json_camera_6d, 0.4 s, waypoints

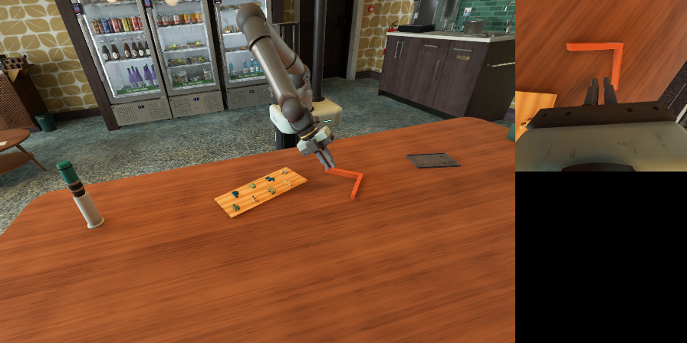R 246 -23 862, 58 80 18, 71 -38 -59, 10. Base. Camera 522, -8 -85 -53
{"arm": {"position": [0.246, -0.023, 0.862], "rotation": [0.403, -0.472, 0.784, 0.711, -0.378, -0.593], "gripper": 0.010}, "base": [0.000, 0.000, 0.000]}

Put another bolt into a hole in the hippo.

{"arm": {"position": [0.339, -0.040, 0.876], "rotation": [-0.255, -0.249, 0.934, 0.821, -0.567, 0.073], "gripper": 0.010}, "base": [0.000, 0.000, 0.000]}
